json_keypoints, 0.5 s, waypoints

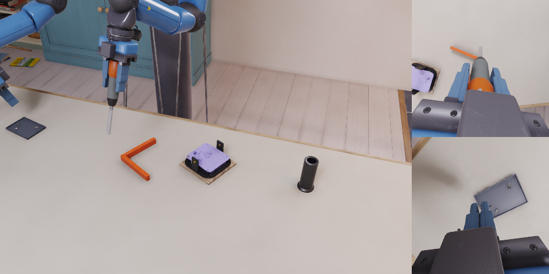R 462 -342 94, -29 17 -94, 52 86 -1, 6. L 520 104 271, 34 -9 -94, -26 -97 0, 37. Base. Camera 1299 615 807, -74 -24 -62, -31 95 0
{"right": {"points": [496.2, -361.8, 207.1, 455.2, -353.1, 93.9, 468.7, -330.8, 93.7]}, "left": {"points": [479.4, 114.5, 383.3, 512.7, 76.2, 270.8, 527.3, 131.0, 270.8]}, "base": [0.0, 0.0, 0.000]}

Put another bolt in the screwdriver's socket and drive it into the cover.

{"right": {"points": [495.6, -366.6, 205.3, 454.1, -358.1, 92.2, 468.6, -334.2, 92.1]}, "left": {"points": [478.6, 108.6, 385.2, 513.3, 75.7, 272.6, 525.4, 121.0, 272.9]}, "base": [-0.1, -1.3, -0.002]}
